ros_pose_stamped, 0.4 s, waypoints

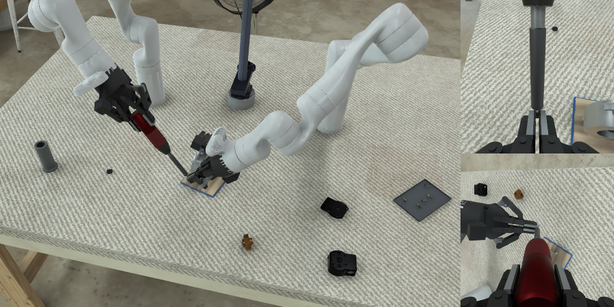R 521 -145 312, 5 55 -84, 13 -83 -54, 35. L 531 -13 151, -6 -71 -70, -100 8 0, 3. Camera 1250 253 989, -69 -16 -70, -23 97 0
right_pose: {position: {x: 0.5209, y: -0.1455, z: 0.3122}, orientation: {x: -0.956, y: -0.056, z: -0.042, w: 0.283}}
right_gripper: {position: 0.0349}
left_pose: {position: {x: 0.5314, y: -0.0130, z: 0.1506}, orientation: {x: 0.625, y: -0.677, z: 0.263, w: 0.286}}
left_gripper: {position: 0.0029}

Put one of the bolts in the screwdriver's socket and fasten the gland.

right_pose: {position: {x: 0.5209, y: -0.1457, z: 0.3128}, orientation: {x: -0.952, y: 0.104, z: 0.004, w: 0.287}}
right_gripper: {position: 0.0245}
left_pose: {position: {x: 0.5289, y: -0.0128, z: 0.1518}, orientation: {x: 0.625, y: -0.676, z: 0.264, w: 0.286}}
left_gripper: {position: 0.0003}
